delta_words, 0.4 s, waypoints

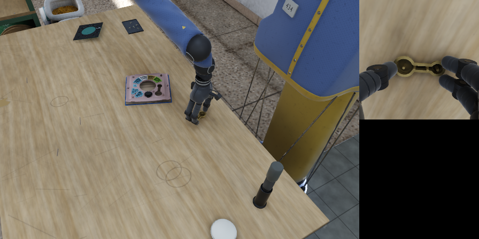R 95 897 828, 0 100 0, -61 0 -79, 63, tips 0 -44 177, 15 42 178, -15 42 178. Base. Camera 1696, 1 75 66, 100 -1 0

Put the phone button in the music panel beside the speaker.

R left 2 down 3 open 1t500501500i500500500m500500501 B500500500
